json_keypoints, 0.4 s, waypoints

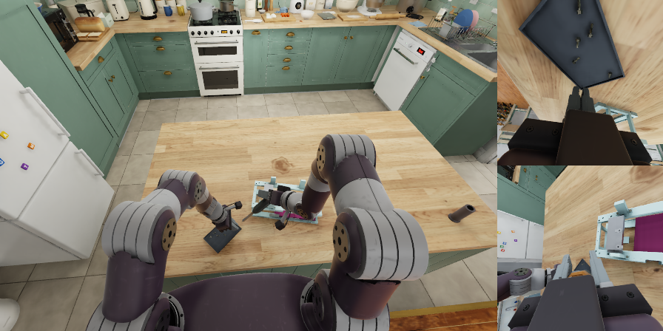R 464 -112 226, 63 48 -61, 10 -83 -55, 35. L 424 20 43, 0 -41 -91, 100 1 -1, 6. Base. Camera 20 -7 934, 64 -6 -76, -9 -100 0
{"right": {"points": [388.3, -169.1, 299.2, 461.1, -88.8, 240.7, 466.5, -134.9, 210.4]}, "left": {"points": [423.9, 69.4, 153.0, 436.7, 20.4, 43.4, 410.7, 20.2, 43.5]}, "base": [0.0, 0.0, 0.000]}

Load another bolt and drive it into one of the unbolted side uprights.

{"right": {"points": [425.7, -201.2, 365.7, 486.7, -110.9, 310.6, 505.4, -147.4, 290.5]}, "left": {"points": [416.4, 66.9, 172.2, 433.0, 28.8, 58.8, 407.4, 17.9, 62.1]}, "base": [0.0, 0.2, 0.000]}
